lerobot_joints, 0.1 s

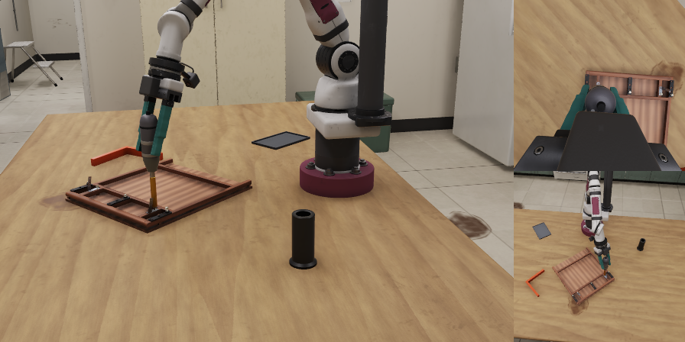R joints -11 21 114 13 32 -55, 415 125 914, 28 23 -93, 65 -76 1, 35. Camera 360 1285 1254, -13 -94 -33, -99 14 -2
{"j1.pos": -11.3, "j2.pos": 21.3, "j3.pos": 113.9, "j4.pos": 13.2, "j5.pos": 32.3, "j6.pos": -54.7, "grip.pos": 44}

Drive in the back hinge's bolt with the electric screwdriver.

{"j1.pos": -11.3, "j2.pos": 21.4, "j3.pos": 113.9, "j4.pos": 13.3, "j5.pos": 32.4, "j6.pos": -54.8, "grip.pos": 1}
